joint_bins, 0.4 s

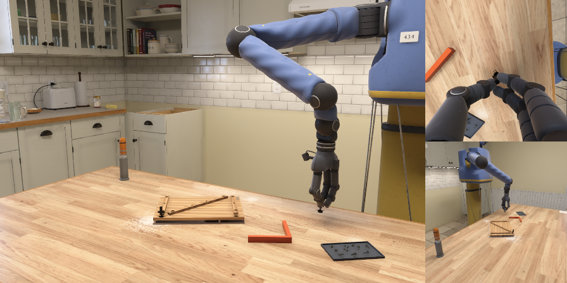R joints 80 43 -114 113 -65 -18 -5, 593 -227 79, -2 -1 -100, -95 30 2, 0, tips 0 -10 176, 15 11 178, -15 4 176. Torso joints 872. Base. Camera 1839 130 523, -83 -53 -19, -54 84 0

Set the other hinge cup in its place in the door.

138 143 124 109 131 146 81 0 128 128 128 128 128 128 128 128 128 126 128 128 128
